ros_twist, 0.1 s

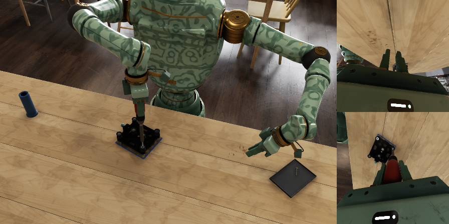R 541 11 253, -1 1 -100, 87 50 0, 34. L 457 399 75, 0 -57 -82, 93 -30 21, 17. Base. Camera 1168 294 917, -68 -20 -71, -30 95 2

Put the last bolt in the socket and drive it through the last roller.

right_twist: {linear: {x: 0.000, y: 0.000, z: 0.000}, angular: {x: 0.00, y: 0.00, z: 0.00}}
right_gripper: {position: 0.000}
left_twist: {linear: {x: -0.009, y: 0.106, z: -0.013}, angular: {x: 0.38, y: 0.63, z: 1.05}}
left_gripper: {position: 0.013}
cmd_vel: {linear: {x: 0.000, y: 0.000}, angular: {z: 0.00}}
